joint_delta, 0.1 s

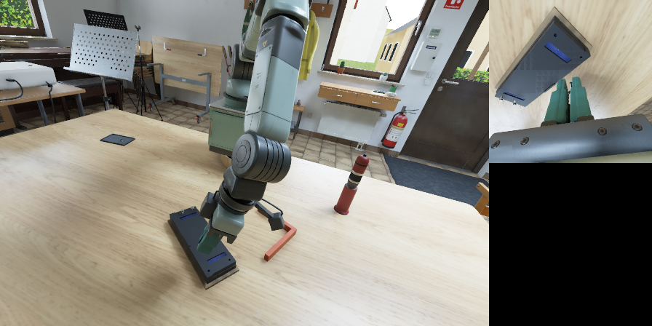R joints -29 58 -9 89 -23 37 111, 522 106 85, 12 -34 -93, 93 37 -1, 8. Camera 804 250 458, -84 -25 -49, -35 93 12

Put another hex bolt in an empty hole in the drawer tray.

R459552477411525572563492
